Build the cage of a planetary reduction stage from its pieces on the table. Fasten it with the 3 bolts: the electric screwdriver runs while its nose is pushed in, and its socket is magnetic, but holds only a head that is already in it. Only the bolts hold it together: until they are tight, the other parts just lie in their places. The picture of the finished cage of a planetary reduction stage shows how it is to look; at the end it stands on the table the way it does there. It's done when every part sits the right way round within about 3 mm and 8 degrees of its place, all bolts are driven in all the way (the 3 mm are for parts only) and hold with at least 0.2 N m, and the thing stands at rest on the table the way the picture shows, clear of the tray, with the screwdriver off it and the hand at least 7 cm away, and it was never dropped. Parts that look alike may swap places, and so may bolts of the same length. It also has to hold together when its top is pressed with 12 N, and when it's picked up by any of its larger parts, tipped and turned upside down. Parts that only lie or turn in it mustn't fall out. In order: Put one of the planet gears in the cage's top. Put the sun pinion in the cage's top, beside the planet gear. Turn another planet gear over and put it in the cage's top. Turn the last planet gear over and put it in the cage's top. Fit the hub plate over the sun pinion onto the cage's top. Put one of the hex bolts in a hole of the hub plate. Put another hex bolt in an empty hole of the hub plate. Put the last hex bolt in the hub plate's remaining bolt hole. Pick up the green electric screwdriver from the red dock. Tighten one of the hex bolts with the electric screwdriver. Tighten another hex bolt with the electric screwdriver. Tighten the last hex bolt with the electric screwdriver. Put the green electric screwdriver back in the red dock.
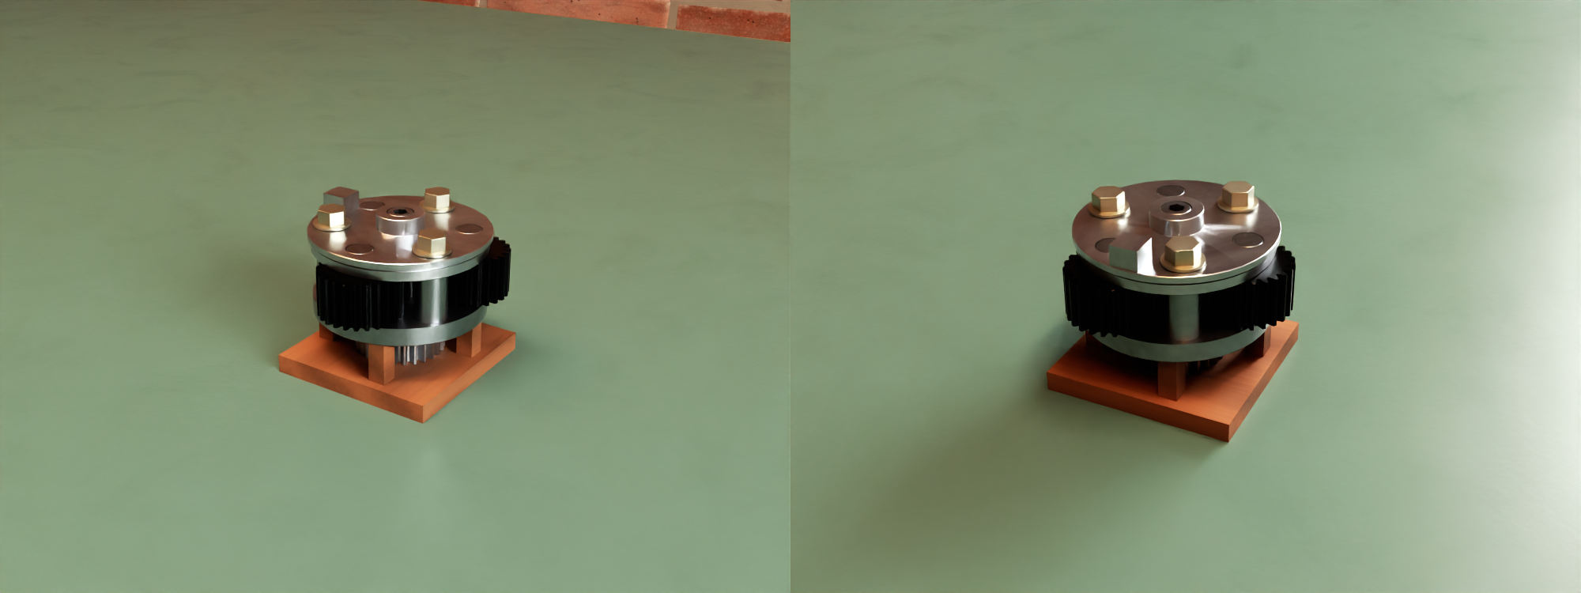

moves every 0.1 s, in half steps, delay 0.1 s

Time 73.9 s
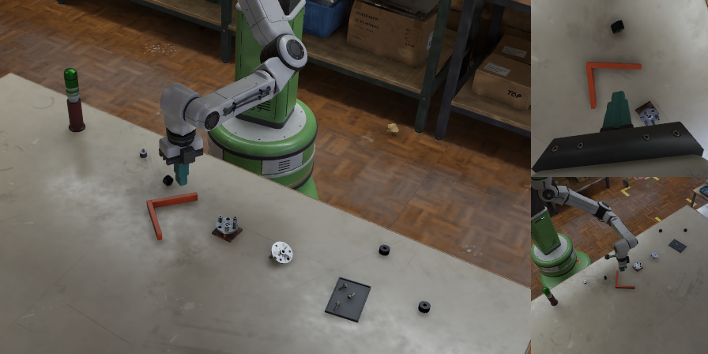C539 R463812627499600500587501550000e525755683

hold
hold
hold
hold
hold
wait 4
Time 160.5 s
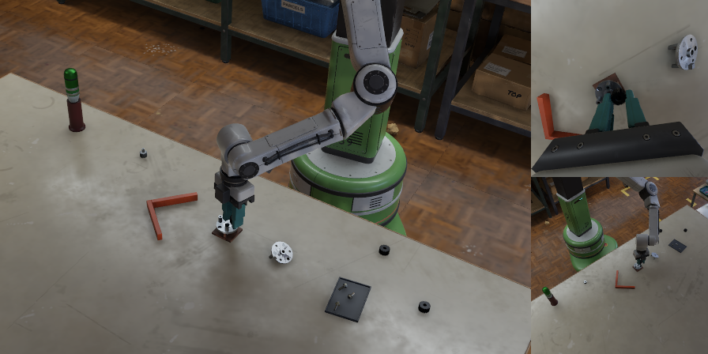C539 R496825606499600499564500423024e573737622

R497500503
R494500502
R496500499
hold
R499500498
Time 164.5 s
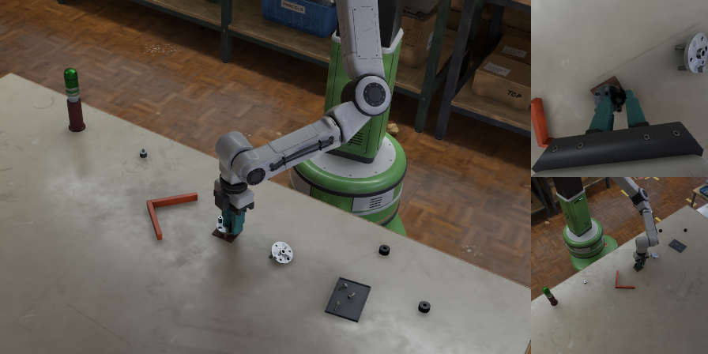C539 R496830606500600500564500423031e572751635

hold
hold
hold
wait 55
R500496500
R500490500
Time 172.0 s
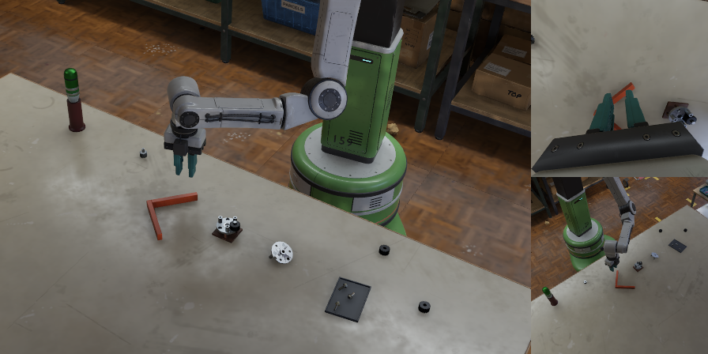C539 R462819648500600500599500485023e545761650

R432512583501460502500
R434514582501460502500
R435516579500460500500e432492524
R434516576498462501500
R436516571499464503500
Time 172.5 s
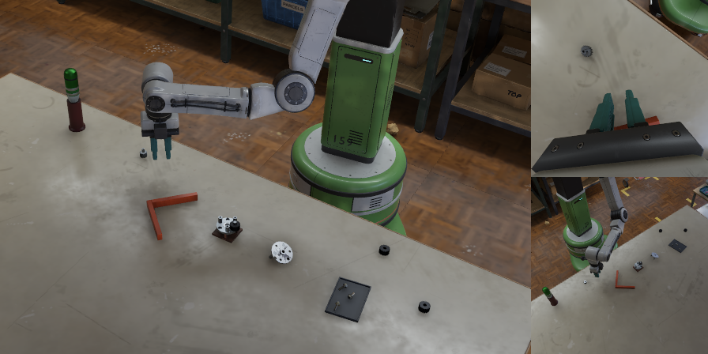C539 R443824671501600500597499524023e526760657

R444516562501468502500
R460510544501478502500
R475506527501486502500
R488502510
hold
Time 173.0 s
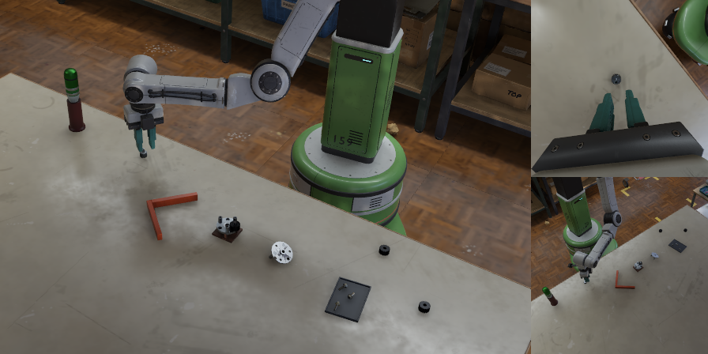C539 R435826679500600500592500539023e516758662

hold
hold
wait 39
R501500502500500500494
R499502504
R498506507
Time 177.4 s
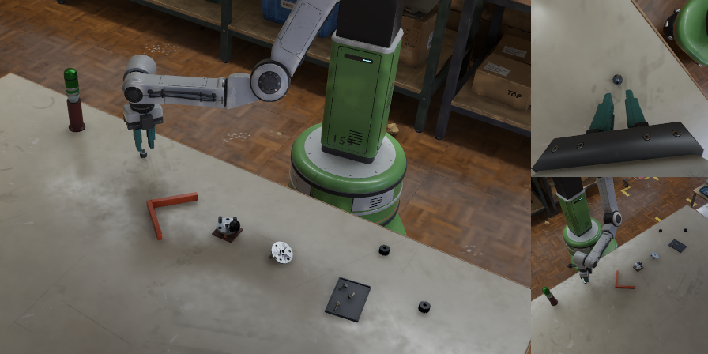C539 R435826679500600500592500538020e516758662

R497512509
R498520513
R498524513
R499524509
R497516505
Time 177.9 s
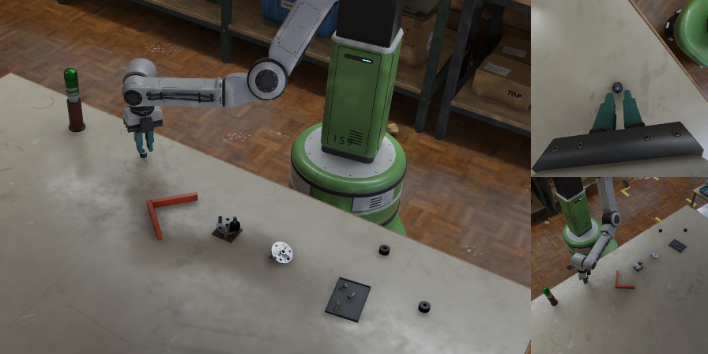C539 R434831682500600500592500538017e515758664

R499510503
R500504500
R500502500
hold
hold
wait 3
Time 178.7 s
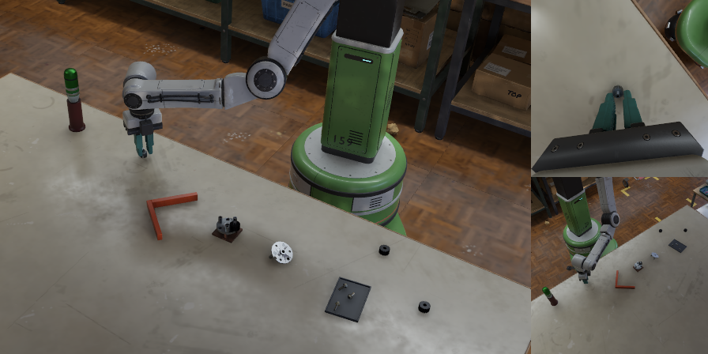C539 R434833682500600500592500538017e514758664

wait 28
R500500500500500500482
hold
hold
hold
hold
hold
hold
hold
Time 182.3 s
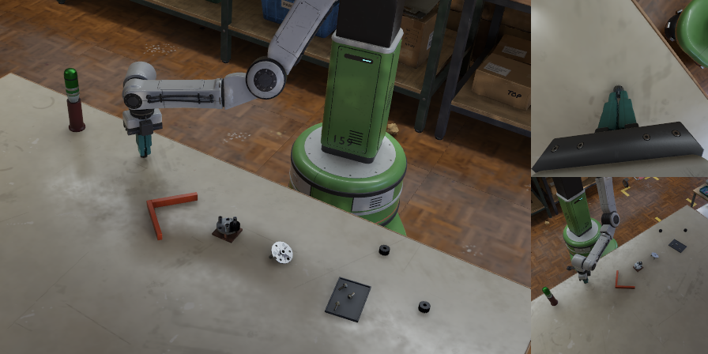C539 R434833682500600500592500538007e514758664

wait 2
R500498500
R499492498
R501484496
R506476487500506500500e512500484
R515470476500512500500
R525468460500522500500
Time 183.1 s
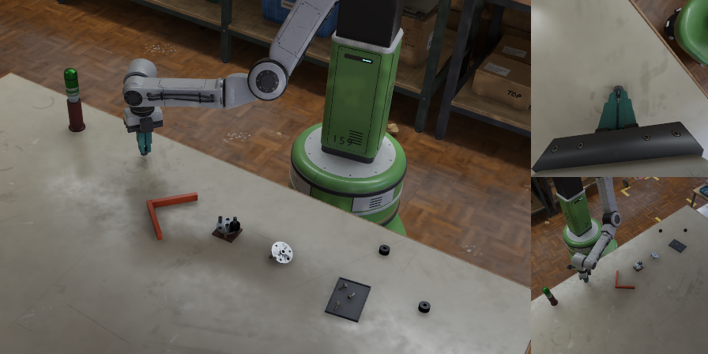C539 R435828679499600500594500535007e517758662

R534472447500530500500
R539476439500534500500
R543478436499534498500
R544480435499536498500e544500467
R544480434499536498500
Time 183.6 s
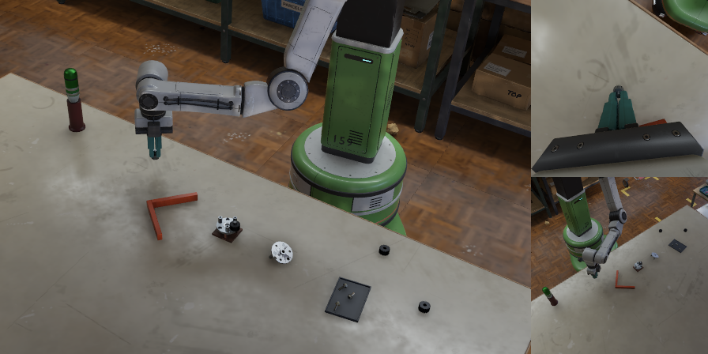C539 R447821662499600500600501502007e529760655

R543482432500536500500
R541484432500536500500
R541486432500538500500
R544488434499538498500e541488464
R546490433499536498500
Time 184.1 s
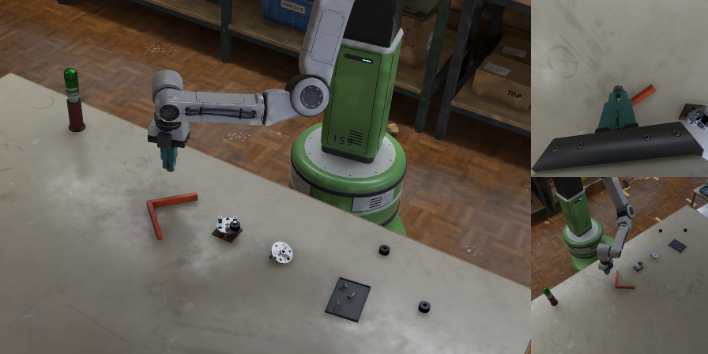C539 R457818646499600500596501472007e541759647

R545490431500536500500
R546492433500536500500
R543494432500536500500
R542496434499538498500e537476463
R544496434499538498500
